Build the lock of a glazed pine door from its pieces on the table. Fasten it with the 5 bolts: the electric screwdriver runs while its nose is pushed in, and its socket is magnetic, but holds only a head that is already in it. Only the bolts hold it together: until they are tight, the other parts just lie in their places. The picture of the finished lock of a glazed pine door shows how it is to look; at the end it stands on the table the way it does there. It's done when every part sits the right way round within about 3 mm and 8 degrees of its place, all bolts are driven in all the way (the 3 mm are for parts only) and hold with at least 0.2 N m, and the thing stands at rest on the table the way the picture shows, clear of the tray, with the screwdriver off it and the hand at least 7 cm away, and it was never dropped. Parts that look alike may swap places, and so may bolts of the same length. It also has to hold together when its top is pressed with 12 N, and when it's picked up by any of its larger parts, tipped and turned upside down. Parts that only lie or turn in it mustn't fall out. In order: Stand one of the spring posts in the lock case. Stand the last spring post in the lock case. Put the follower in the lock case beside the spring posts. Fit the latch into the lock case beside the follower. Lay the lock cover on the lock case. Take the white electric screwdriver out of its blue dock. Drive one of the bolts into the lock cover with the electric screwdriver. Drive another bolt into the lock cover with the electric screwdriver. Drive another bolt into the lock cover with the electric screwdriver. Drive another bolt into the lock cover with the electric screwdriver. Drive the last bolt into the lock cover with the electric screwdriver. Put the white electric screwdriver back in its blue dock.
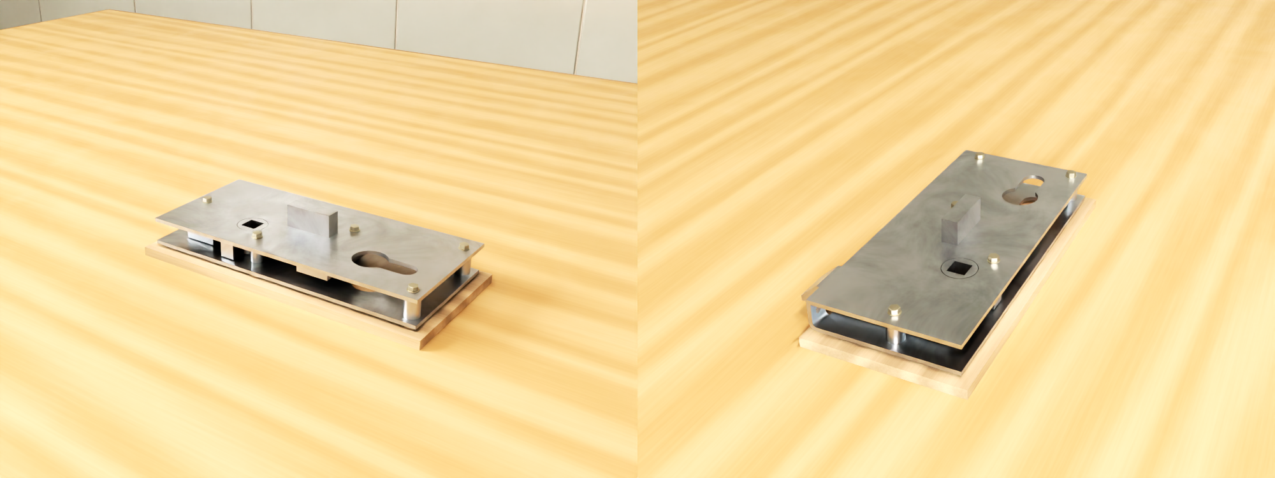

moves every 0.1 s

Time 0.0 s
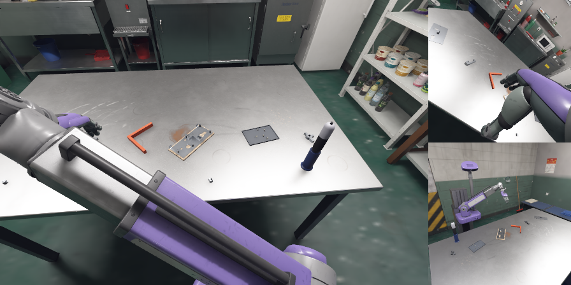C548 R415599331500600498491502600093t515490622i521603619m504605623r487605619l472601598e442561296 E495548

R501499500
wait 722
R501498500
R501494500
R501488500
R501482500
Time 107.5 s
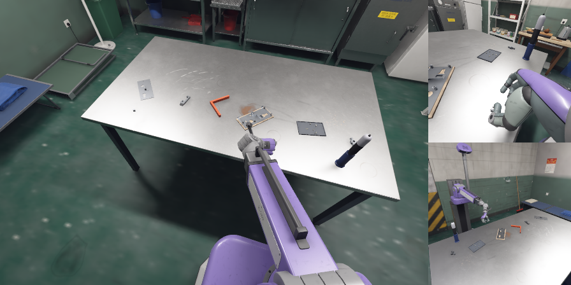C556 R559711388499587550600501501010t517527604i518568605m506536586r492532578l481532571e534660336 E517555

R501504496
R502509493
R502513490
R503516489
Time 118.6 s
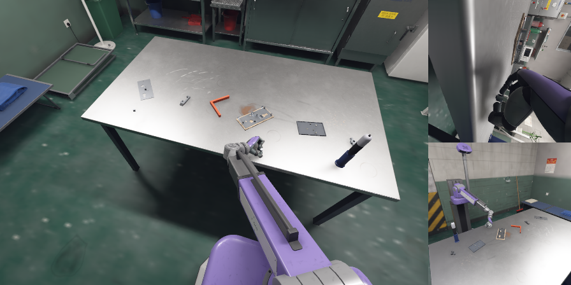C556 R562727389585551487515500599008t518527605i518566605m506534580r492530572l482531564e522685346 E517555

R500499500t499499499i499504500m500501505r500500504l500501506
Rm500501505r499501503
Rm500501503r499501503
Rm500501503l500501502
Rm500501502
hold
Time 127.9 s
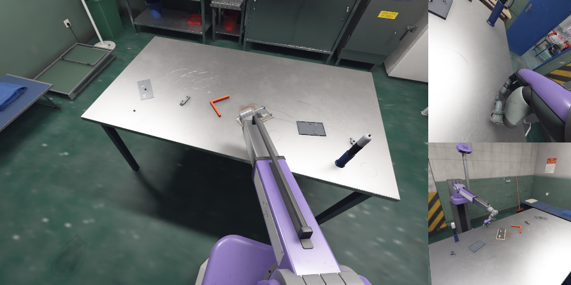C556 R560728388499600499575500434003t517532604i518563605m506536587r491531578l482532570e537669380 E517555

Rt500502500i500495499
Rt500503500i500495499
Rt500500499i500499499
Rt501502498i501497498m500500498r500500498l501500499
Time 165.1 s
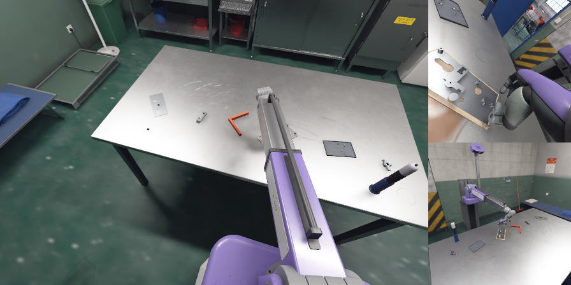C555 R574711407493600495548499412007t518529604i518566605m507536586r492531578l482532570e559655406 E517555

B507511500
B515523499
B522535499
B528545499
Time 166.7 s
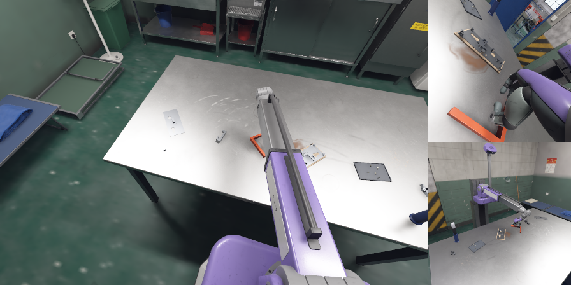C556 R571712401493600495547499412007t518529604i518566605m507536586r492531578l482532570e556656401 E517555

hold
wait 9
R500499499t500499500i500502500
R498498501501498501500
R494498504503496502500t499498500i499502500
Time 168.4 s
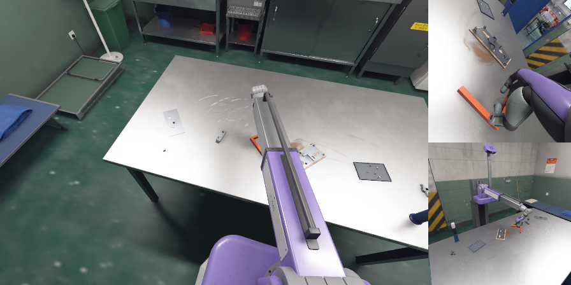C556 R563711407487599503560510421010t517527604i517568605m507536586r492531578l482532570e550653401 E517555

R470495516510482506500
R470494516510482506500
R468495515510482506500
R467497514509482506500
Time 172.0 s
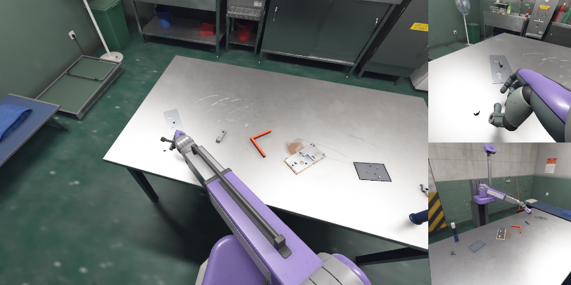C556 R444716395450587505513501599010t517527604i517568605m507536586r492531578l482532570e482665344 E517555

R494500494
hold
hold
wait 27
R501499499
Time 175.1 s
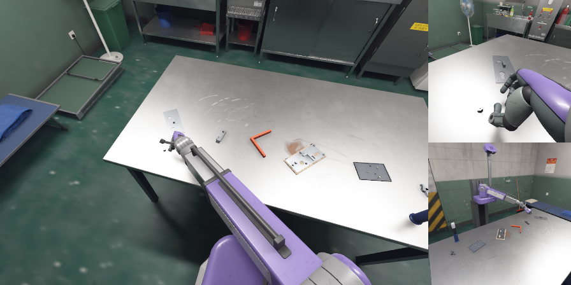C556 R443717394450586505511500599010t517527604i517568605m507536586r492531578l482532570e481666343 E517555

R501501497
R500502495
R500505491
R499507487
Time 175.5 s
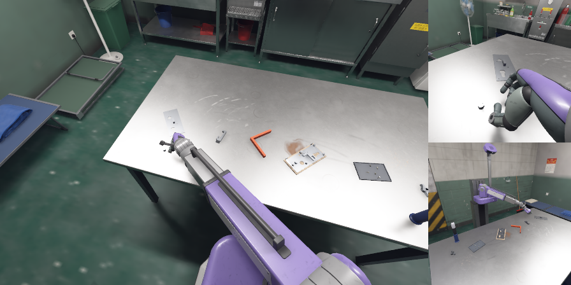C556 R443718392450586505511500599010t517527604i517568605m507536586r492531578l482532570e481667341 E517555

R499510485
R499510484
R499510487
R498510491
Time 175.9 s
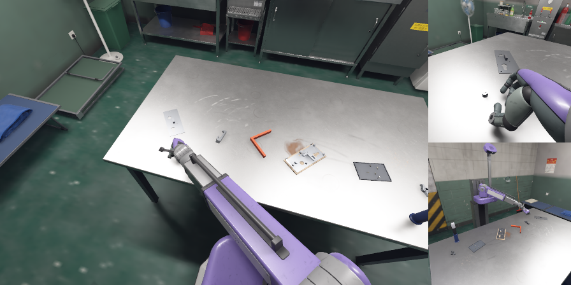C556 R443722386450586505511500599010t517527604i517568605m507536586r492531578l482532570e481670336 E517555

R497509495
R497507498
R498504499
R499502500
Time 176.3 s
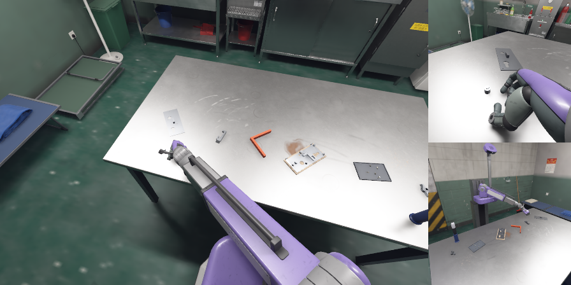C556 R442725386450586506511500599010t517527604i518568605m507536586r492531578l482532570e480673336 E517555

R499502500
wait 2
Rt500503500i500498501
Rt500505500i500496500
hold
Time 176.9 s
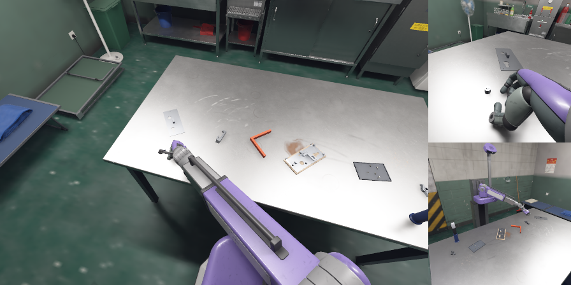C556 R441725386450586506511500599007t517529604i518566604m507536586r492531578l482532570e480673336 E517555

Ri500496500
Rt500502500i500496500
Rt500502500i501496500
Rt500503500i501496499
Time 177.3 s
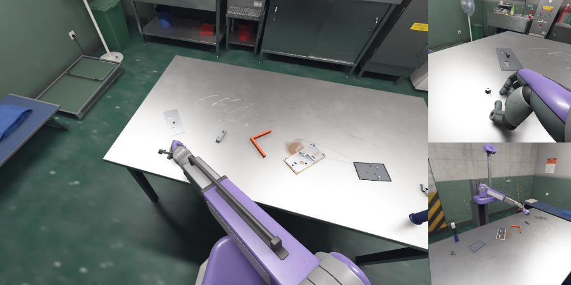C556 R441725386450586505511500599001t518532604i519561604m507536586r492531578l482532570e480673336 E517555

Rt500503500i501496499
Rt499503500i500496499
Rt499503501i500496500
Rt499503501i500496500
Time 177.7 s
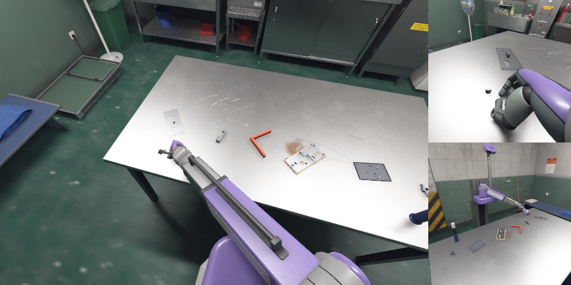C556 R441725386450586505511500599000t518536603i519556603m507536586r492531578l482532570e480673336 E517555

Rt499504500i500496499
Rt499504500
Rt499504500i500499499
hold
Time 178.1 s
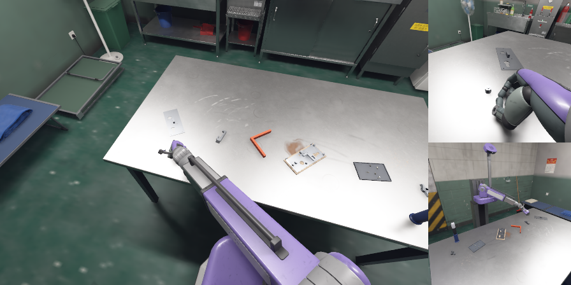C556 R441725386450586505511500599000t518540604i520553603m507536586r492531578l482532570e480673336 E517555

Rt499503501
hold
Rt499503500
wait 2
Rt500500499i501498499m500500499r500500499l501500500
Rm500499496r500499496l501500497
Rm500498496
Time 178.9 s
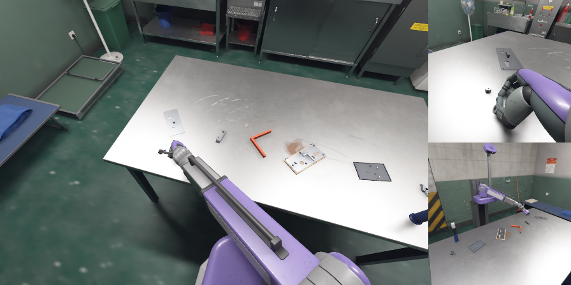C556 R441725386450586505511500599000t518541603i520553603m507536585r492531577l482532569e480673336 E517555

Rm500498496r500499496l501499497
R501500500i500498499m500499496r500499496l501500497
Rr500499496
Rm500499497l501500498
Ri500498499r500500497
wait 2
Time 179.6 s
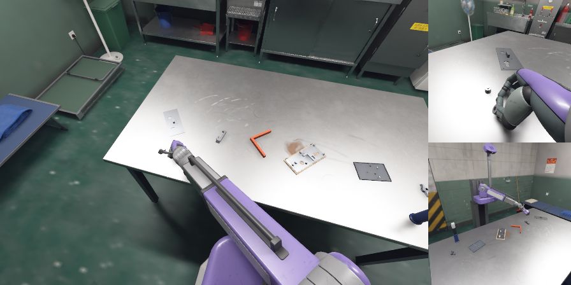C556 R441725386450586505511500599000t518541603i520553602m507533578r492530571l483531564e480673336 E517555

Rt499502500
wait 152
Rt499500499i500500499m500501501r499500500l501500501
R501499500t499500500i500501500m500501503r499501503l500500502
R502498500t499496501i499506501m500501506l500501505
R503496499t499497501i499503501m500501506r500501503
R504494499t500495502i499505501r500501503l500502504
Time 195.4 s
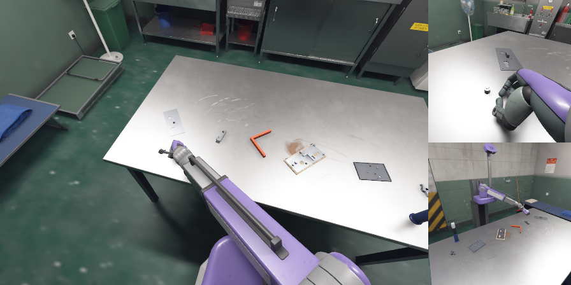C556 R442725386450586505511500599000t517538604i519557603m507535584r491531575l482531567e480673336 E517555

R504493500t500498501i500502501m499501503r500501503l500501502
R503493500t500496500i499505501m499501502l500501502
R503493500t500499499i500501500m500501501
R503492500t500497500i499504501l500500502
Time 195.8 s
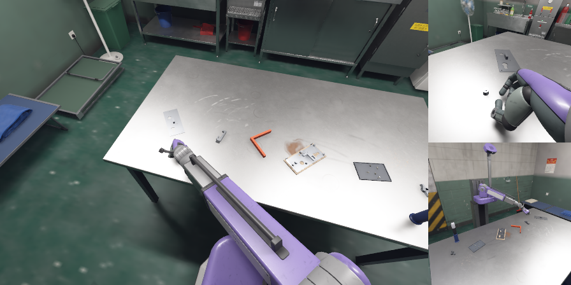C556 R443722386450586505511500599000t518535604i519560604m506536587r491532578l482532569e481671336 E517555

R502491501t500494501i499506501
R500489504t500492501i499508501
R497488506
R495489507t500497499
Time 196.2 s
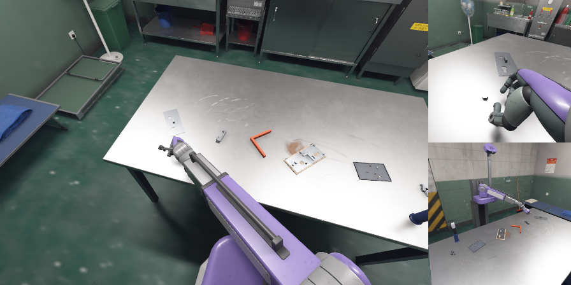C556 R442719388450586505511500599010t518527605i518568605m507536587r491532578l481532570e481668337 E517555

R495490506
R497493504
hold
R500499500
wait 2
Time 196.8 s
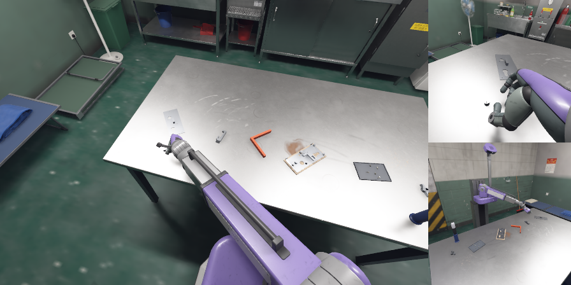C556 R441717389450586505511500599010t518527604i518568605m507536587r491532578l481532570e480666339 E517555

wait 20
R500500500
R498502500
R495505499
R491507499
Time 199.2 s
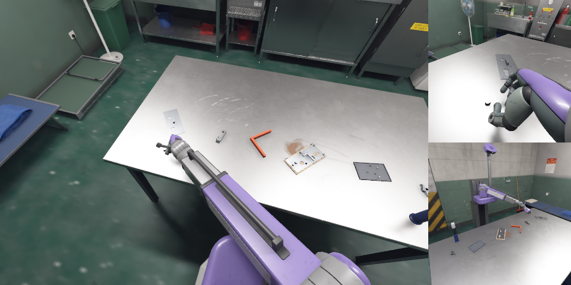C556 R440718389450586505511500599010t518527604i518568605m507536587r491532578l481532570e479667339 E517555

R489509498
R488510498
R490510499
R492510500
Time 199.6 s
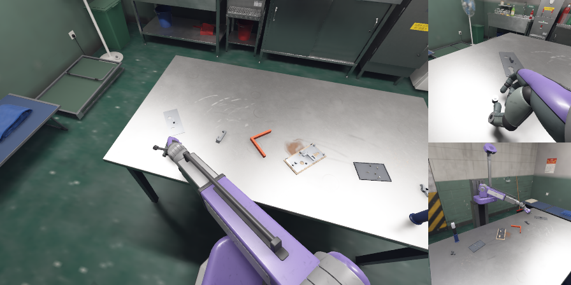C556 R436722389450586505511500599010t518527604i518568605m507536587r491532578l481532570e475670339 E517555

R494509501
R496507500
R498504500
R499502500
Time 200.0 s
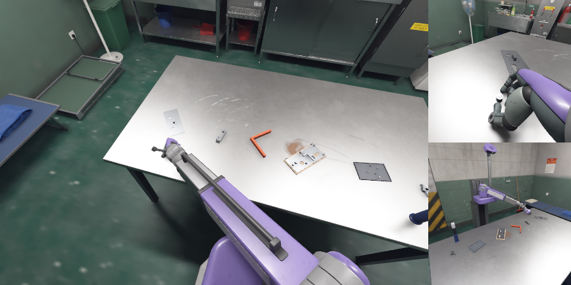C556 R434725389450586505511500599010t518527604i518568605m507536587r491532578l481532570e473673339 E517555

R499501500
hold
Ri499501501
hold
Rt500503500i500498501
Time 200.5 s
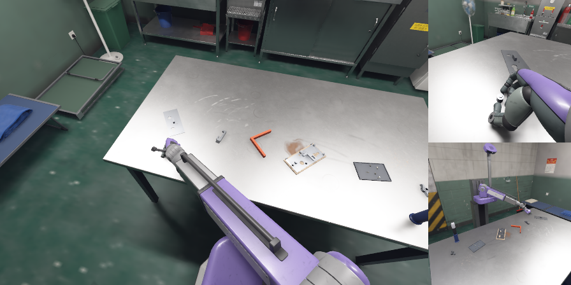C556 R433725389450586506511500599010t518527604i518568604m507536587r491532578l481532570e472673340 E517555

Rt500505500i501496500
R500501499
Rt500503500i500496500
Ri500496500
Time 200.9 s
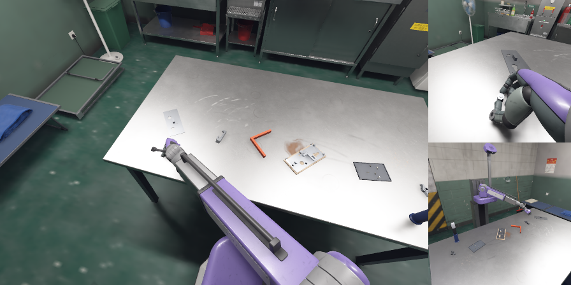C556 R433725389450586506511500599003t518532604i518563604m507536587r491532578l481532570e472673339 E517555

Rt499502500i500496500
Rt499502500i500496500
Rt500503500i501496499
Rt500499500i500499500
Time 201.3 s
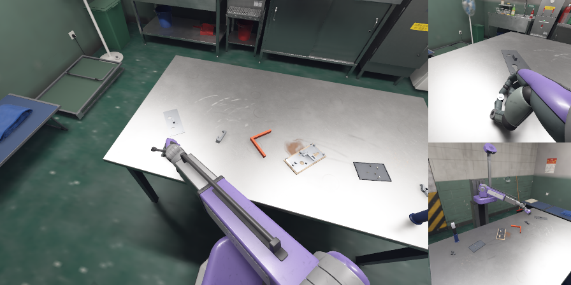C556 R433725389450586505511500599000t518533604i519560604m507536587r491532578l481532570e472673339 E517555

Rt500501499i500499499m500499497r500499497l501500498
Rm500498496r500499496l502499496
Rt499503499i500498499m500498496r500499496
Rm500499496r500499496l501499497
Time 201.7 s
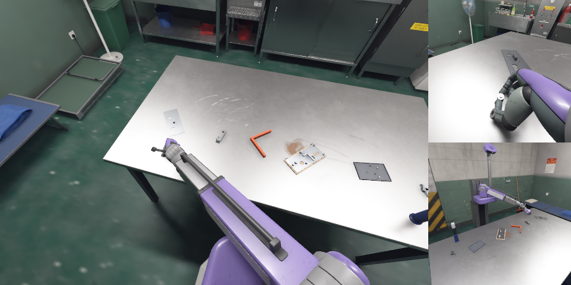C556 R433725389450586505511500599000t518534603i519560604m507534583r492531575l483531567e472673339 E517555

Rr500499496l501500497
Rm500499497r500499496
R501500500
Rm500500498r500500498
Rr500500498
Rm500500499
R501500500500500499500
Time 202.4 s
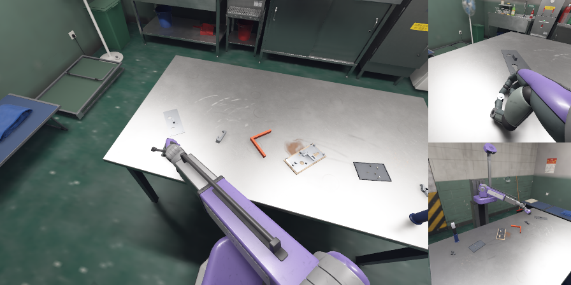C556 R433725389450586505511500599000t518534603i519560604m507534578r492530571l483531564e472673339 E517555

R501499500500499497500
R501498500500498495500
R501497500500496491500
R501496500500495488500
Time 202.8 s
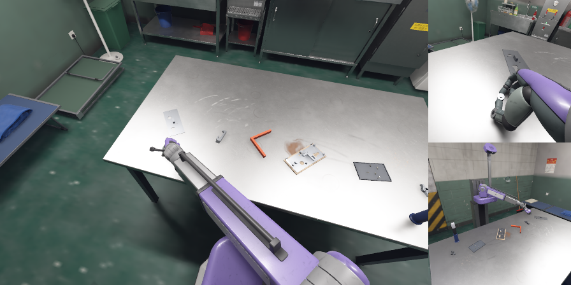C556 R433725389457590504508500600000t517535604i519560604m507534578r492530571l483531563e471672340 E517555

R500495501501493484500
R500495501501492482500
R500496501501492481500t501501500
R500497500501492481500
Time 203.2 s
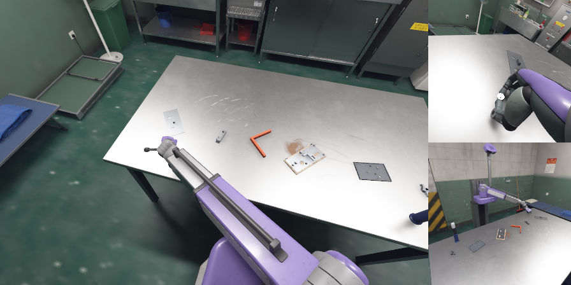C556 R434724389478598501498498600000t518534604i519560604m507534578r492530571l483531563e465668342 E517555

R500498500502492480500
R500498500502492480500t500501499
R501498499502492480500i501497499
R500498499502492481500
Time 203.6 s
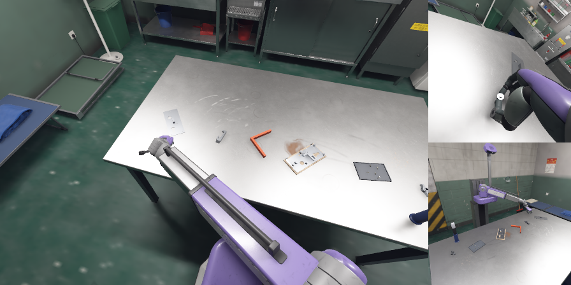C556 R435724389504600503486498599000t518534604i519560604m507534578r492530571l483531563e458666342 E517555

R500498499502492481500
R499499499502492481500
R499499499503492481500
R498499499505492481500
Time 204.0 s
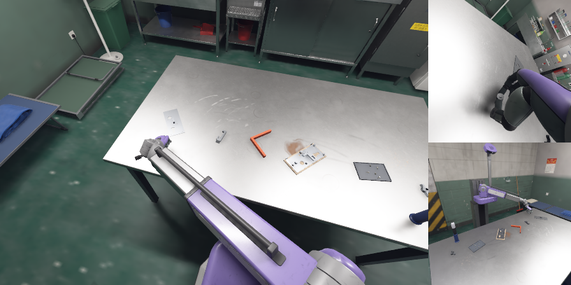C556 R436724389527596508475499597000t518534604i519560605m507534578r492530571l483531563e450666342 E517555

R499499499506492482500
R499499499507492482500
R500500499508492482500
R499500499508492482500
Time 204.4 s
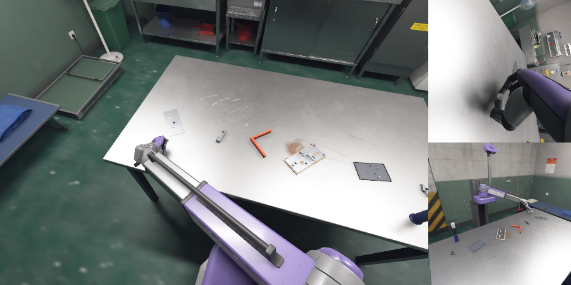C556 R436724389547586520465497594000t518534604i519560605m507534578r492530571l483531563e444670338 E517555

R499501499508492482500
R500501500507492482500
R501500500508492482500
R501500499507492482500
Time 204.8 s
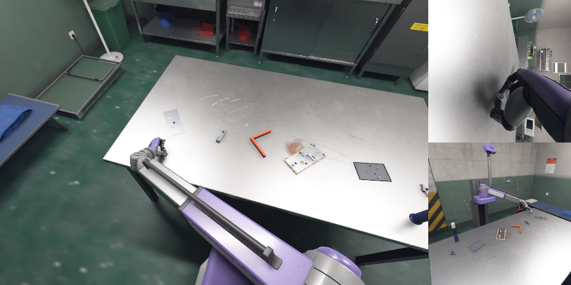C556 R437723390563570534454498589000t518534604i519560605m507534578r492530571l483531563e439676334 E517555

R501501499507492484500
R500501499506493486500
R500501500505495489500
R501502500504496491500
